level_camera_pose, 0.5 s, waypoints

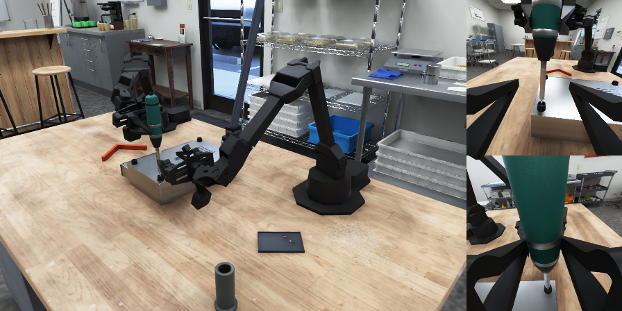R -227 354 953, 65 33 -68, -72 1 -69, 37. L -188 428 921, -73 7 68, 68 0 73, 66. Camera 587, -1 41 91, 100 2 0
R443589488565533432428501431037 L453607480427507568568500573066

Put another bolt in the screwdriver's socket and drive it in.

R443592489565533432428501431027
